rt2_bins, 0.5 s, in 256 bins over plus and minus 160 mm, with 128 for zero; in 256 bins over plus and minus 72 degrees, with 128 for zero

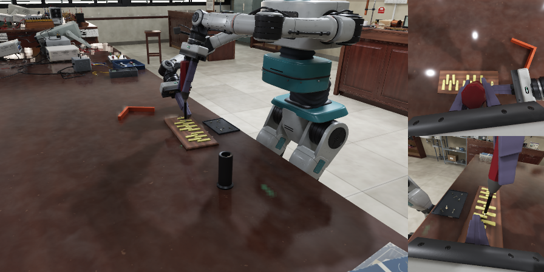R 494 -102 42, -4 81 -58, 100 5 0, 0. L 527 -65 166, 34 3 -94, 8 -100 0, 33. Base. Camera 973 1037 489, -40 -82 -40, -90 44 0

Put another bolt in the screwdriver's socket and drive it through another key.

0 127 129 121 128 128 128 255 127 127 123 128 128 128 255 128 128 128
